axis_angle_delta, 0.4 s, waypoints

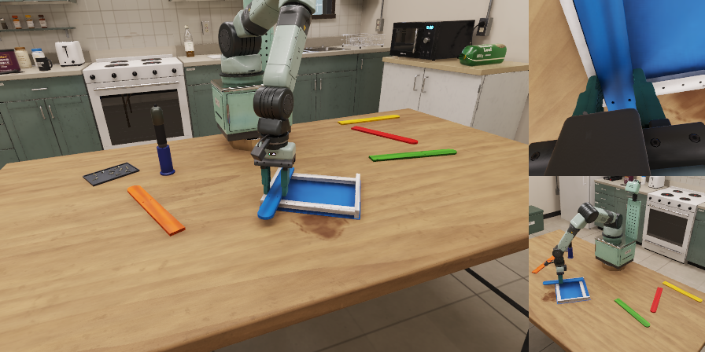R 476 -85 40, 0 0 -100, 56 83 0, 37. Camera 1168 -337 431, -86 28 -43, 32 95 -4

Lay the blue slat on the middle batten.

position: 0.0 0.0 -0.3; rotation: 0.28 0.90 0.34 0.1; gripper: 5.1
